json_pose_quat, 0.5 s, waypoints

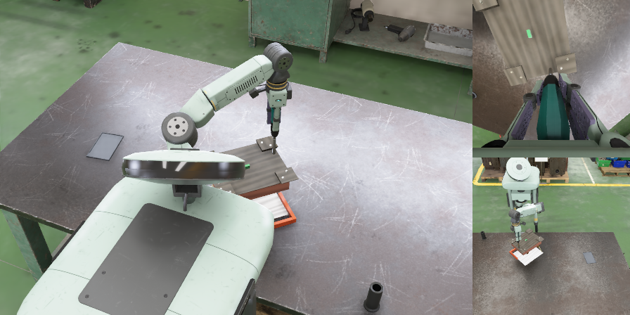R 760 9 321, 0 0 -100, 87 49 0, 26. Base. Camera -529 -410 1448, 67 29 -69, 39 -92 -1
{"arm": {"position": [0.760, 0.009, 0.321], "rotation": [0.002, -0.506, -0.863, 0.001], "gripper": 0.026}, "base": [0.000, 0.000, 0.000]}

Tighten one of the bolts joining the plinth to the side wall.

{"arm": {"position": [0.760, 0.009, 0.320], "rotation": [0.001, -0.506, -0.862, 0.000], "gripper": 0.000}}
